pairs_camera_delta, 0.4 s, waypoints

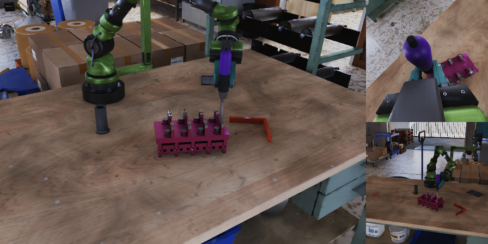R 118 -114 1024, -10 95 -29, -99 -7 10, 31. Camera 631, 2 -87 -49

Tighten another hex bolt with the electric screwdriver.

position x=-25 y=-28 z=-6 rotation rx=+0.2 ry=-0.1 rz=+0.3 grip=-31
